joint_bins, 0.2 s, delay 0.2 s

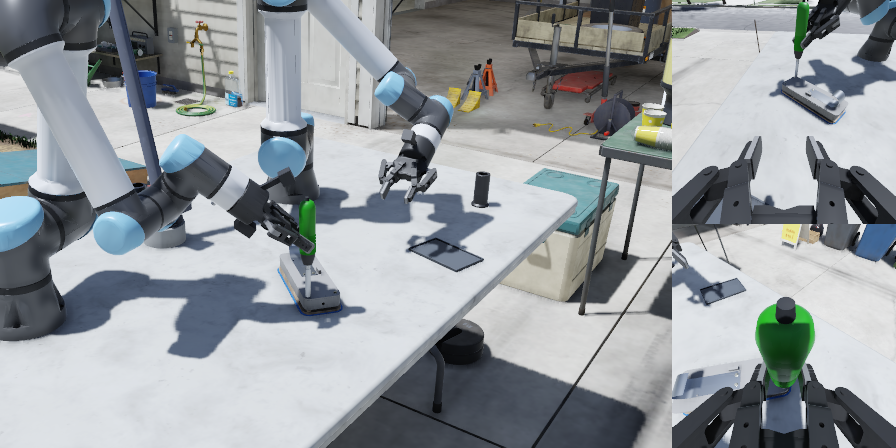R joints 16 9 144 202 70 -17, 462 -80 160, 59 51 -62, 66 -75 1, 31. L joints -29 -1 134 99 35 50, 472 270 151, 12 -87 -47, -99 -13 0, 50. Camera 1243 -1134 758, -51 76 -40, 83 56 2

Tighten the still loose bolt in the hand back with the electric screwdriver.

128 128 128 128 128 128 65 128 128 128 128 128 128 151
